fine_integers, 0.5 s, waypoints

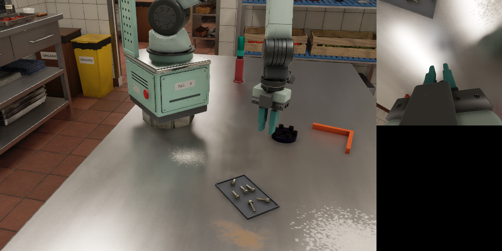R 112 -397 862, -3 -2 -100, -38 92 0, 21. Camera -540 -1012 1318, 47 76 -46, 85 -53 0
11173,-39701,86174,6024,-30460,128,2104

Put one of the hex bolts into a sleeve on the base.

-5296,-50862,88991,2457,-30449,139,3104
